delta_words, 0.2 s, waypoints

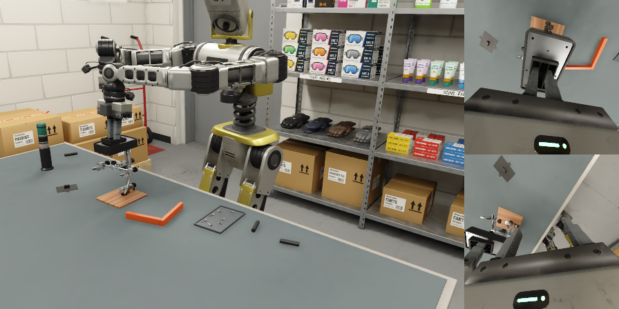R -437 321 1435, 0 100 0, -6 0 100, 84. L -374 380 1232, -6 99 -10, 83 0 -55, 14. Base. Camera 595, 1 33 94, 100 -2 0

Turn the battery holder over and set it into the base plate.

R right 0 L down 2 away 1 tipaway 2 tipright 1 close 6 B500500500
